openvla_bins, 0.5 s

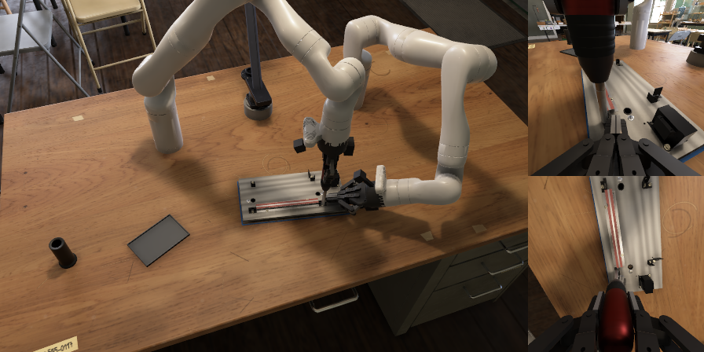R 170 -12 1222, 0 63 77, 3 -77 63, 33. L 204 63 1330, -89 10 45, 22 -76 62, 0. Camera 1109, 0 -63 -77

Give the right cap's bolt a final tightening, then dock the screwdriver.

129 129 127 128 128 128 68 128 128 128 128 128 128 0
